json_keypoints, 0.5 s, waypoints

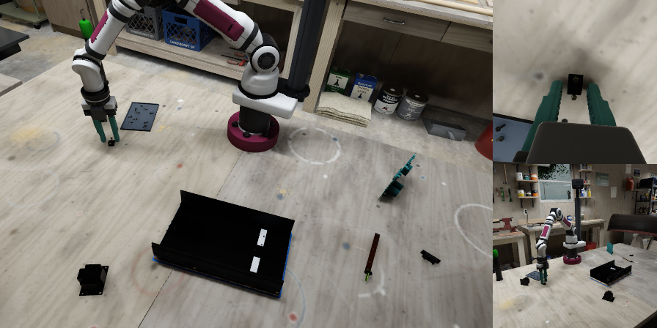R 235 -378 784, 0 0 -100, 50 -86 0, 27. Camera 760 214 1432, -67 -20 -72, -36 93 8
{"arm": {"points": [235.2, -378.1, 904.2, 223.2, -357.9, 784.2, 247.0, -398.6, 784.3]}}

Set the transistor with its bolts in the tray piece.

{"arm": {"points": [234.8, -378.4, 894.2, 223.1, -358.5, 774.2, 247.5, -398.8, 774.3]}}
